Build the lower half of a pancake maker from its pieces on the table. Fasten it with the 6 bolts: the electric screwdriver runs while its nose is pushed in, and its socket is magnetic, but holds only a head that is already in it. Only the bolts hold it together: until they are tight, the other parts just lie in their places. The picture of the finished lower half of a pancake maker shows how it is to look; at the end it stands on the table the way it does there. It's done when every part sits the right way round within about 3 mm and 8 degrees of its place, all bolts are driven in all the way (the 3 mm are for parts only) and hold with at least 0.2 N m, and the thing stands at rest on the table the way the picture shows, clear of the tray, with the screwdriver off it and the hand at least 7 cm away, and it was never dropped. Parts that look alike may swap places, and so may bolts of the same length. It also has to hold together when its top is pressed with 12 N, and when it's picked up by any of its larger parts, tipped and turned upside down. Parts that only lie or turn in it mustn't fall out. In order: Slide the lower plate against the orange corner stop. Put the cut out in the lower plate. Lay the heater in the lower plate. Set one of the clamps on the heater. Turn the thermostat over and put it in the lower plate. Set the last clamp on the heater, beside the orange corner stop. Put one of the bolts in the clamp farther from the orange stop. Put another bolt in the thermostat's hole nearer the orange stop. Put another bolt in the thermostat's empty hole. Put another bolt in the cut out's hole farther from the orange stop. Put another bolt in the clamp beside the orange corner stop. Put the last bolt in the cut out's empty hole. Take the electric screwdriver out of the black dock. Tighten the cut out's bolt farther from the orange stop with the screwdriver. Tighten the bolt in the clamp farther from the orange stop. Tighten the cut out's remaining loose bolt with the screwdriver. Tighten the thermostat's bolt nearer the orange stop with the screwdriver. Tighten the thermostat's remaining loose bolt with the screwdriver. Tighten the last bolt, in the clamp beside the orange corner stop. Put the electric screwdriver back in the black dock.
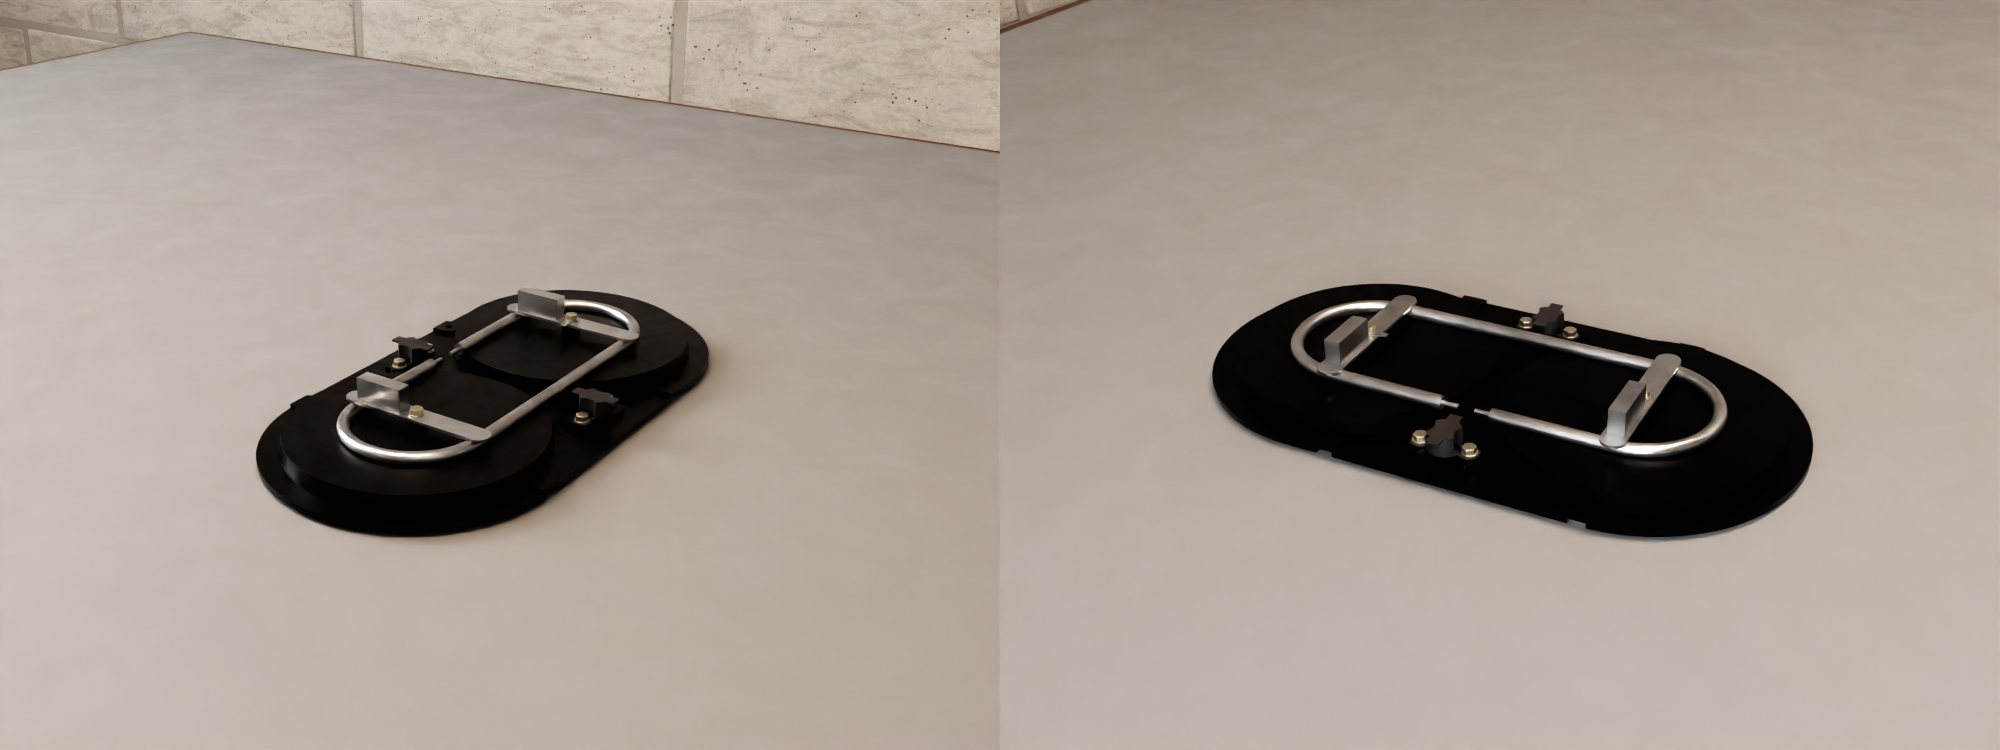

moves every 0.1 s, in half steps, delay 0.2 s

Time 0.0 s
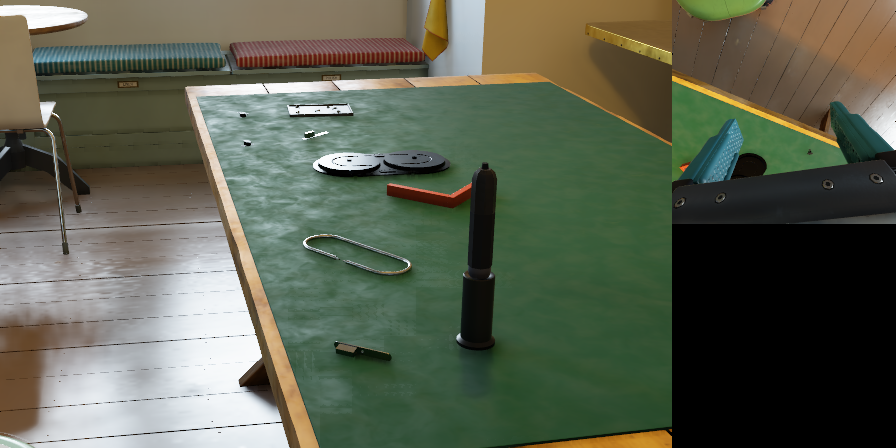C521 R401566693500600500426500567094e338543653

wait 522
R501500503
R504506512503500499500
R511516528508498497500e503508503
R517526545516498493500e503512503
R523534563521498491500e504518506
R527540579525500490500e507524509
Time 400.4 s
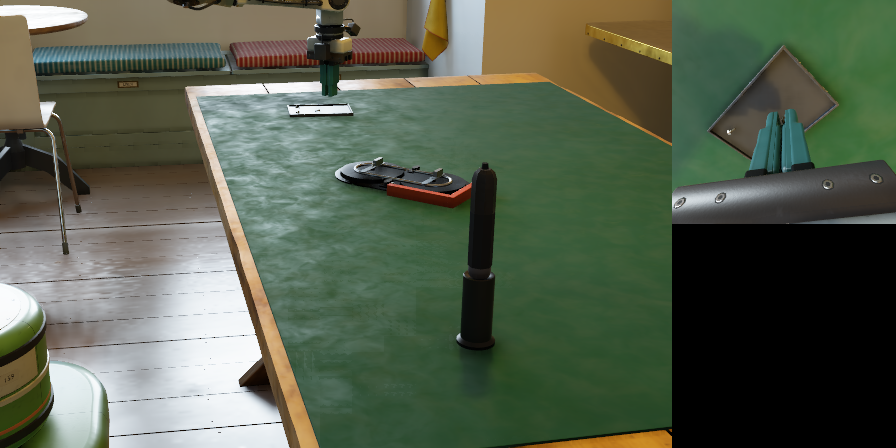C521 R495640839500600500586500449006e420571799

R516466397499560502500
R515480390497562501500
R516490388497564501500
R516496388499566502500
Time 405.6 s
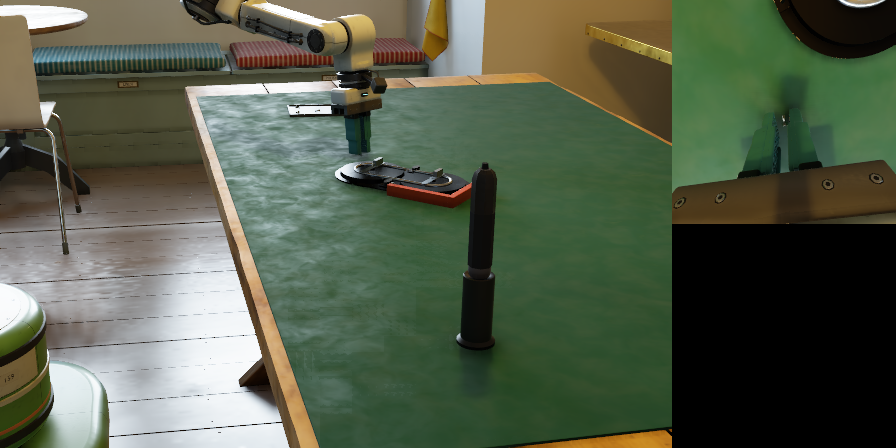C521 R511650748515598484426500432016e425580793

R501492496449502454500
R498492499449500454500
R498494499449500454500e421540465
R500494500449500454500
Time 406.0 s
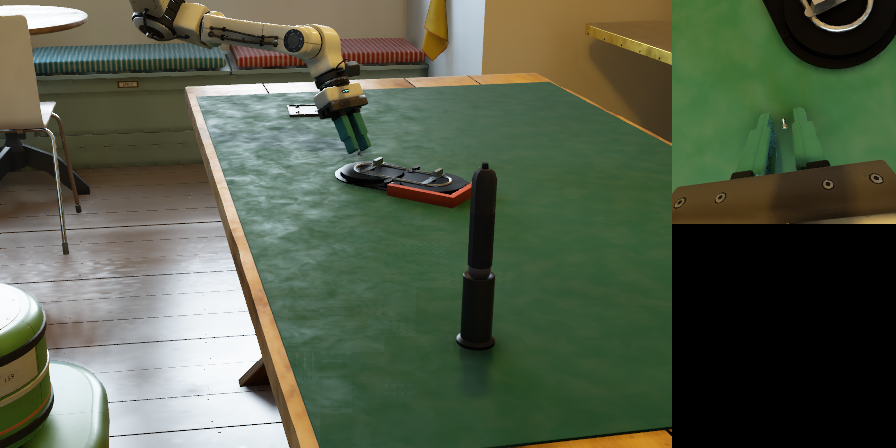C521 R511648748543576452426500433022e402589790

R503494499457500462500
R502494501467500470500
R501496498481500482500
R500498500492500493500
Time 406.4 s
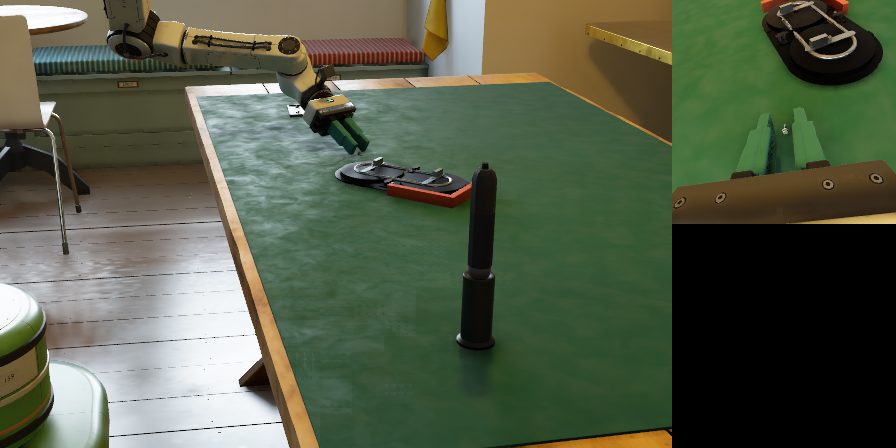C521 R511647748560547435426500433022e394595783

hold
hold
hold
hold
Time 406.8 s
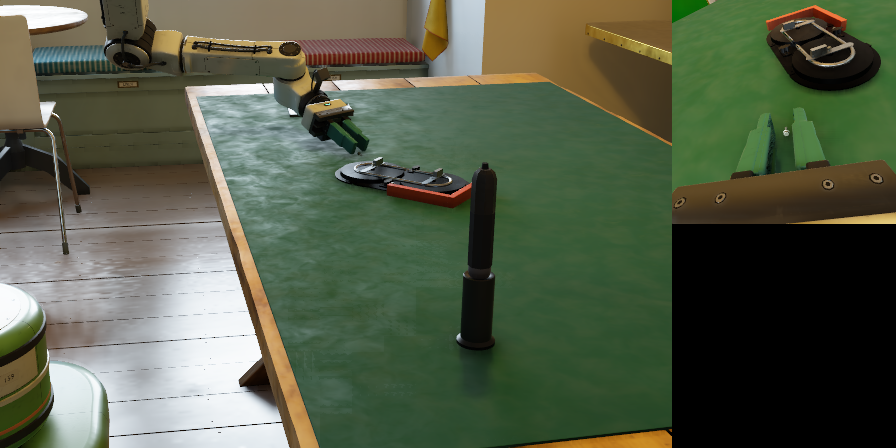C521 R511647748562539432426500433022e393600778

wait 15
R500502500498500499500
R499506502497500497500
R499504502497500497500
hold
hold
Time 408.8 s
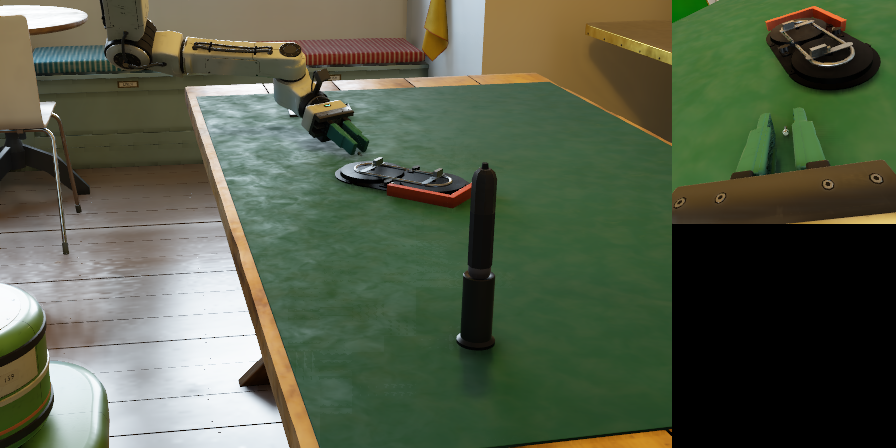C521 R511648748562538432426500433022e393600778

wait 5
R500500500500500500497
R500500500500500500496
R500500500500500500509
hold
R500500500500500500497
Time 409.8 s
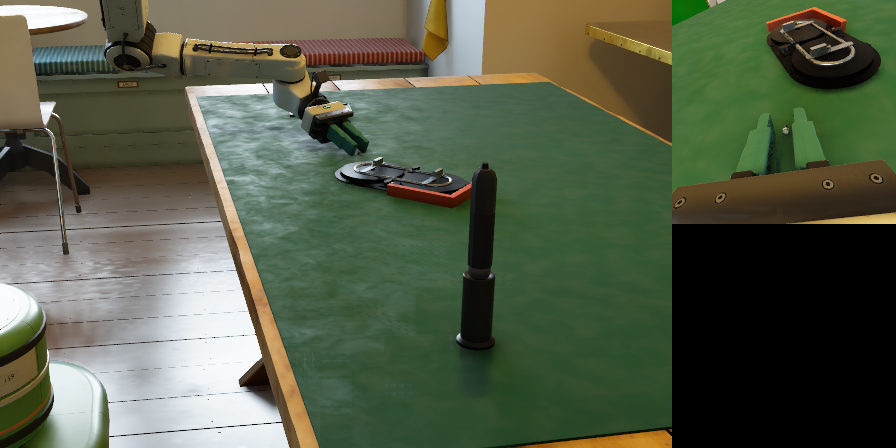C521 R511648748562537431426500433018e393601777

R500498500500500500497
hold
hold
R500500500500500500509
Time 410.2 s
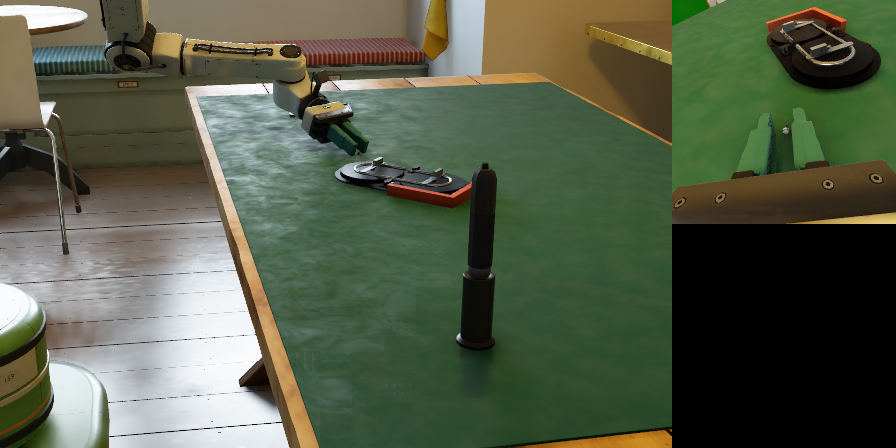C521 R511648748562537431426500433021e393601777

R500500500500500500497
hold
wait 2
R499500497500500500509
R498500499500500500497
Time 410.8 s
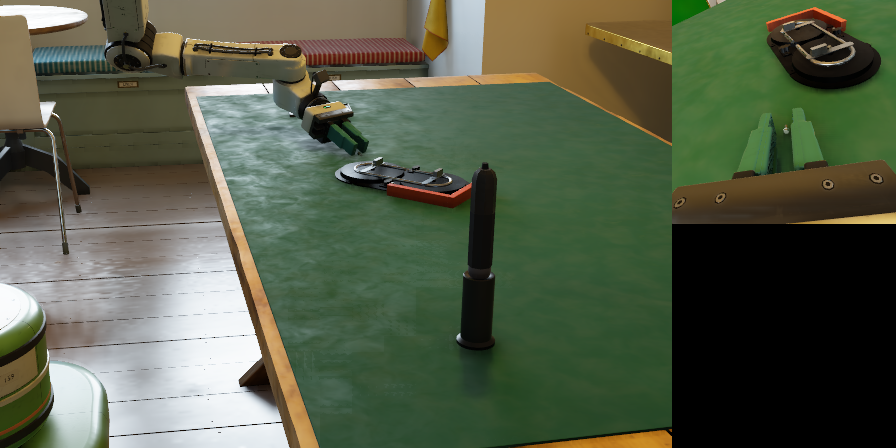C521 R511648748562537431426500433020e393601777

R500500500
hold
hold
hold
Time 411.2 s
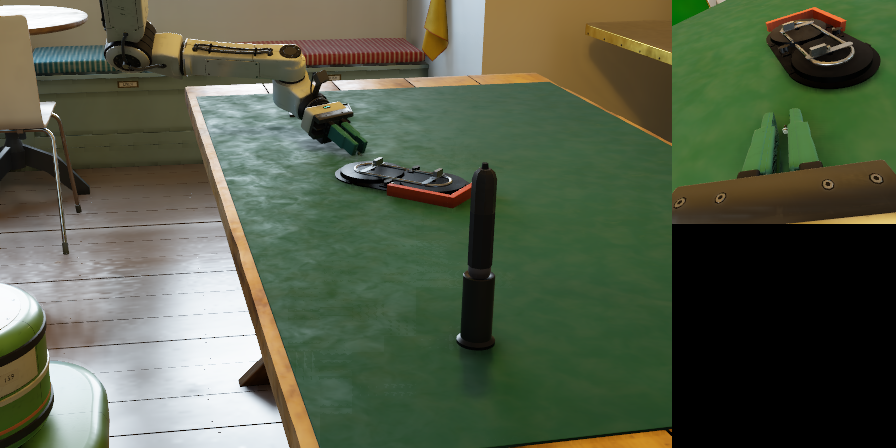C521 R511648748562537431426500433019e393601777

R500498500500500500497
hold
R500500500500500500497
hold
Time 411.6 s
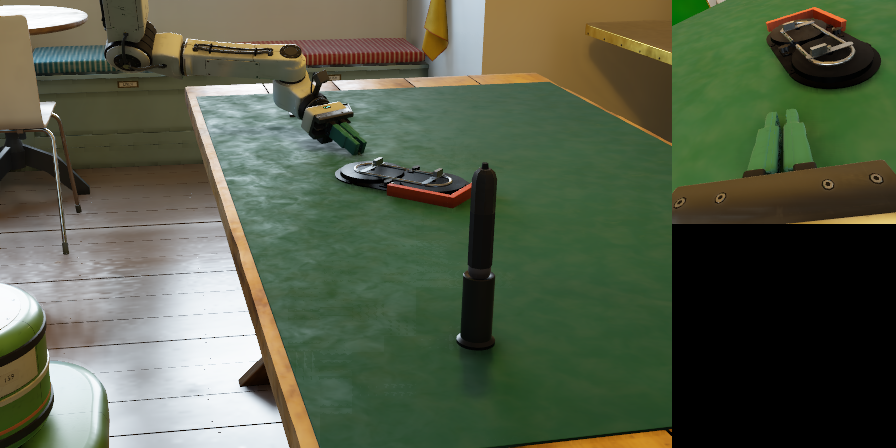C521 R511648748562537431426500433008e393601777

hold
hold
hold
hold
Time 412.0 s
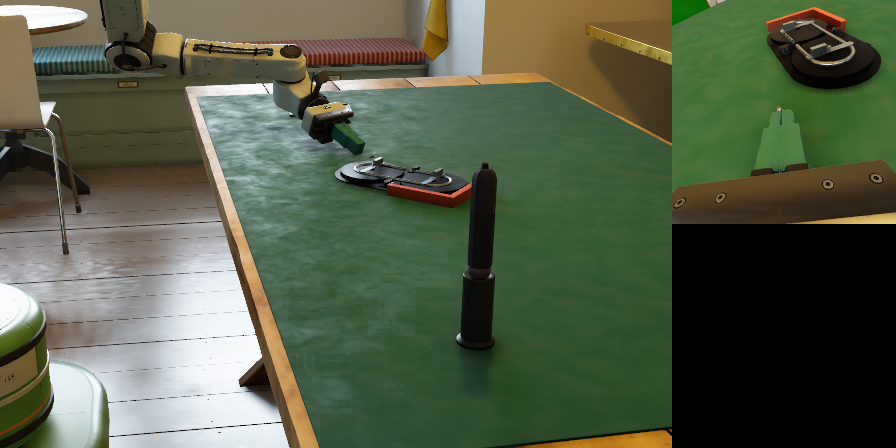C521 R511648748562537431426500433000e393601777

hold
hold
R500498500500500500522
hold
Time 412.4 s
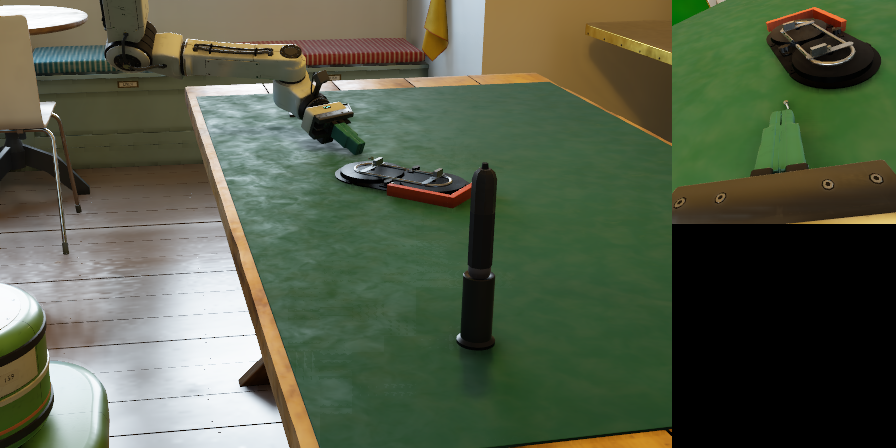C521 R511648748562537431426500433000e393601777

hold
hold
hold
hold
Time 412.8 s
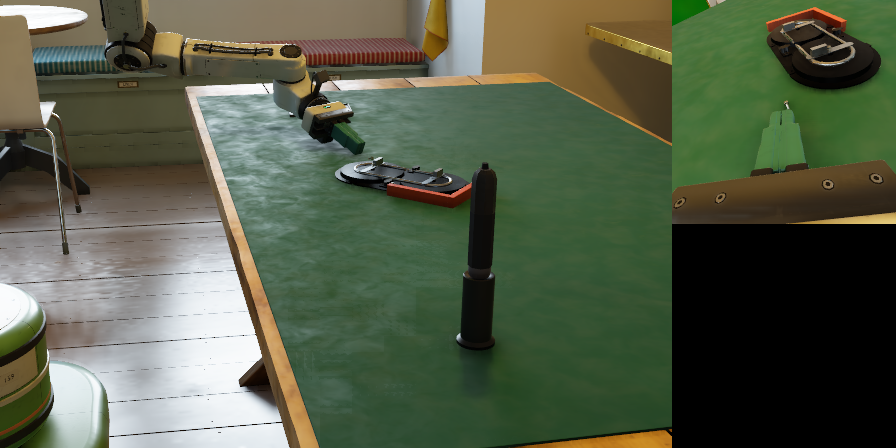C521 R511648748562537431426500433000e393601777

hold
hold
hold
hold
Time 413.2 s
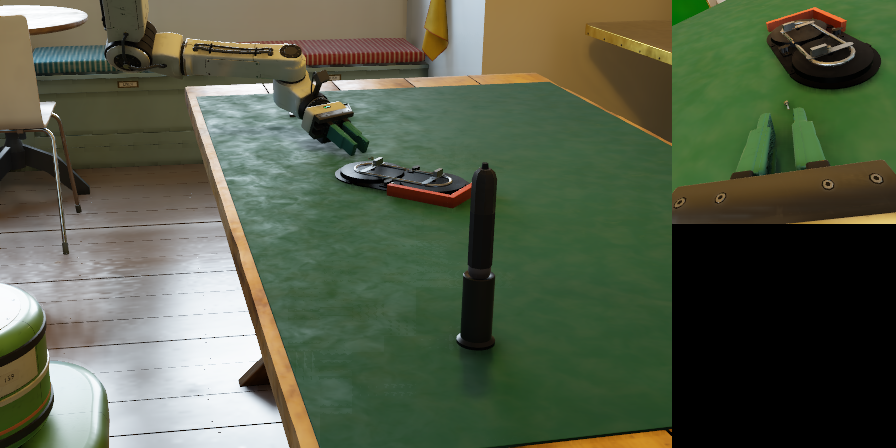C521 R511648748562537431426500433022e393601777

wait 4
R501498498502500501500
R501496498504500501500
R501496498503500503500
R501498498
hold
hold
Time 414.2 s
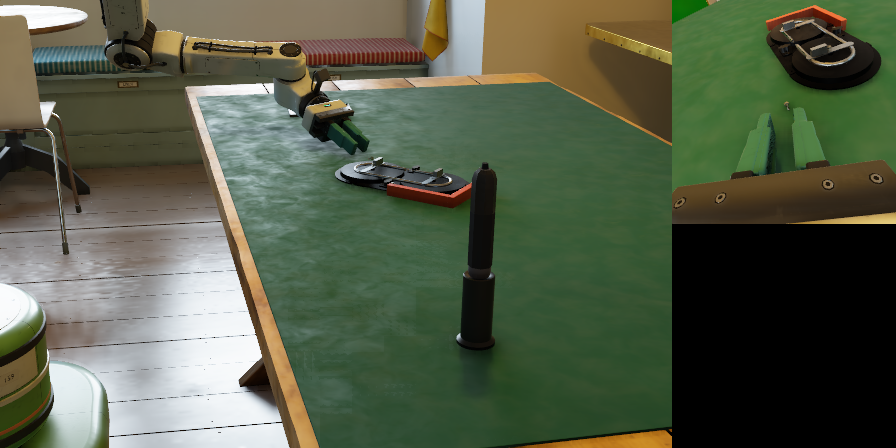C521 R512647748562539432426500433022e393600778

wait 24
R500498500
R500494500
R500490500
R501488498500500500540
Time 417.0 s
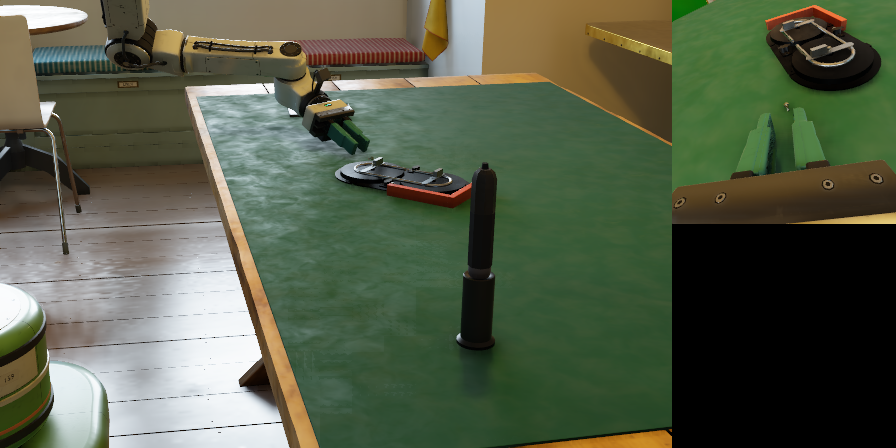C521 R512647748562539432426500433022e393599779

R501490498500500500540
R500494500500500500540
R498498499500500500540
R498500499500500500540
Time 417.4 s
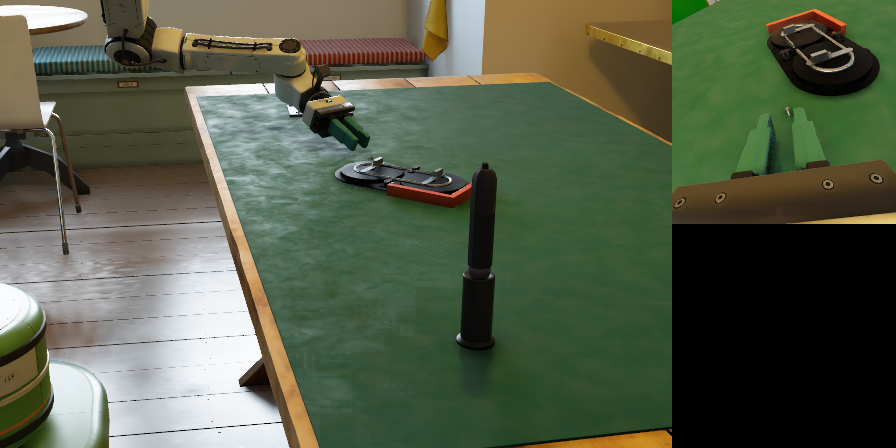C521 R512645748562539432426500433024e393599780

R500500500500500500533
hold
hold
hold
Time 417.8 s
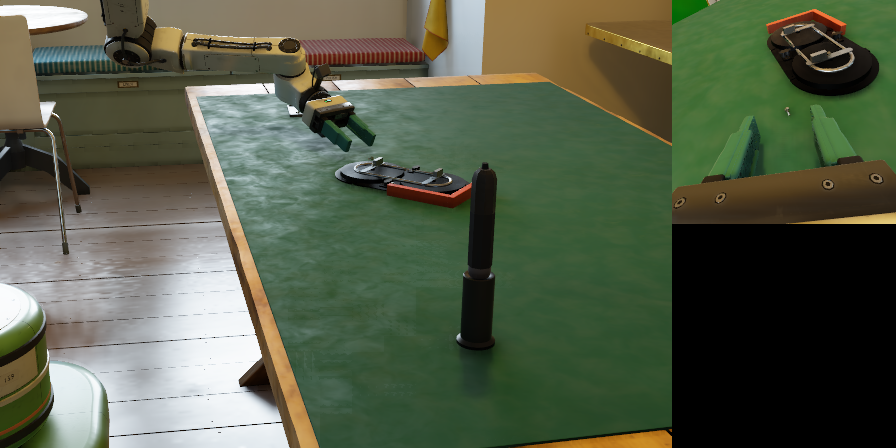C521 R512645748562539432426500433060e393599780

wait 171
R500498500
R500494500
R500488500502500501500
R501482498507502505500
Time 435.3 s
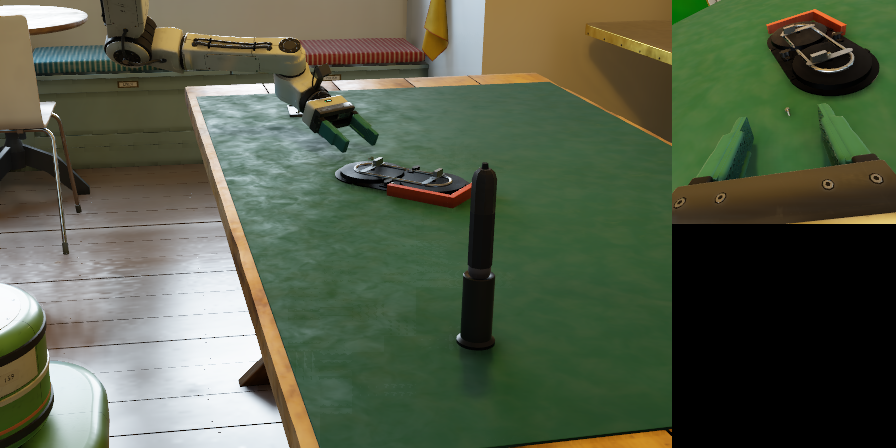C521 R512645748562539432426500433070e393598780

R501480496515506512494e515468534
R503482497524512520500
R503486497535516526500
R504494495545520533500
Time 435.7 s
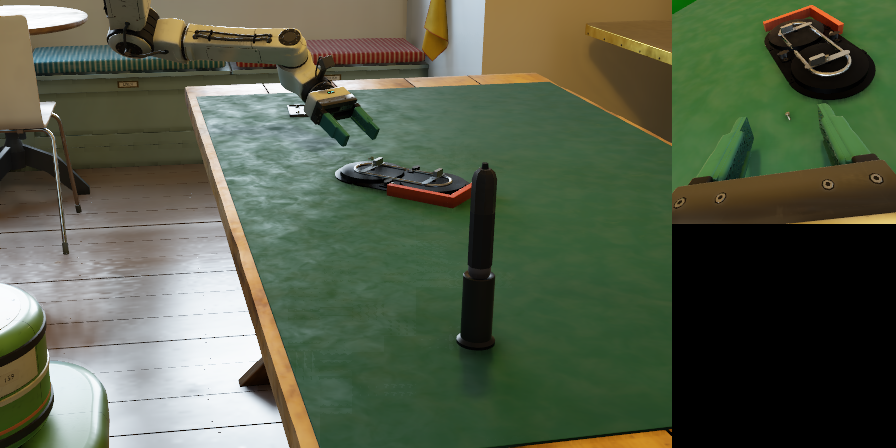C521 R512641747555551434423500436070e396592787

R502498494551522535494e596418552
R504498495553524534500
R504498495551528528494
R504498495544536519500
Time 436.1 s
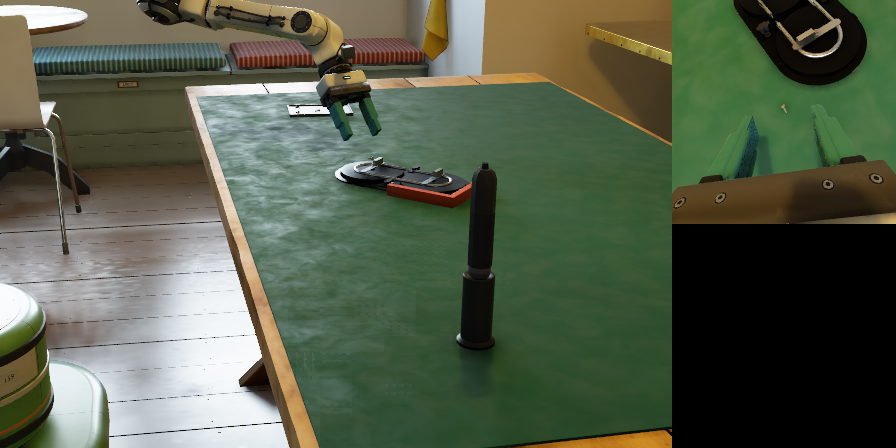C521 R513641746533578447415500447058e409579796

R503498497535546514494
R503498497525556508500
R502498494516562504494
R502498494510566502500e556472488
